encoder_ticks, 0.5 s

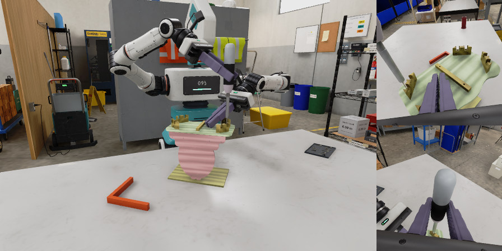R joints 118 36 -92 74 -67 55 -5, 656 -91 359, 58 59 -56, 70 -71 -1, 32. L joints 95 20 -88 79 -71 36 -18, 593 -130 195, 30 -82 -49, -94 -34 0, 4. Torso joints 206. Base. Camera 1328 -427 409, -92 27 -27, 29 96 0
3393,2460,1005,2888,1284,2674,1994,32,3125,2276,1052,2950,1245,2454,1841,4,206,0,0,2048

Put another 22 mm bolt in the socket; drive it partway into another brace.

3383,2467,1002,2901,1277,2662,1996,0,3125,2275,1049,2948,1244,2458,1842,7,206,0,0,2048
